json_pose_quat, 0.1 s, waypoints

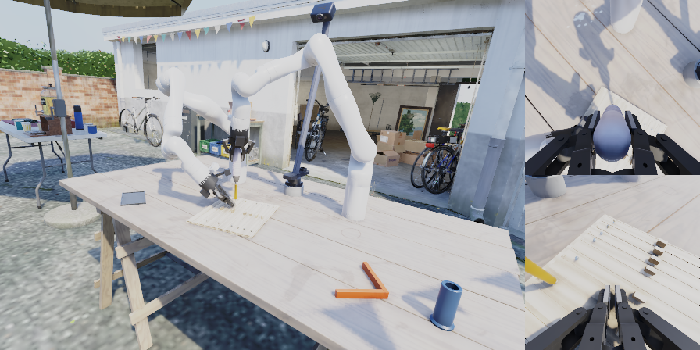R 379 -78 36, -49 52 -70, 67 74 8, 6. L 298 -121 210, -23 -26 -94, -74 67 -1, 36. Camera 1170 656 466, -78 -57 -27, -60 80 6
{"right": {"position": [0.379, -0.078, 0.036], "rotation": [0.346, -0.319, -0.865, -0.176], "gripper": 0.006}, "left": {"position": [0.298, -0.121, 0.210], "rotation": [0.160, 0.400, -0.899, 0.076], "gripper": 0.036}}

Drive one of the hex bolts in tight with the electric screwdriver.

{"right": {"position": [0.379, -0.078, 0.030], "rotation": [0.342, -0.320, -0.866, -0.177], "gripper": 0.008}, "left": {"position": [0.300, -0.120, 0.210], "rotation": [0.156, 0.404, -0.899, 0.073], "gripper": 0.000}}
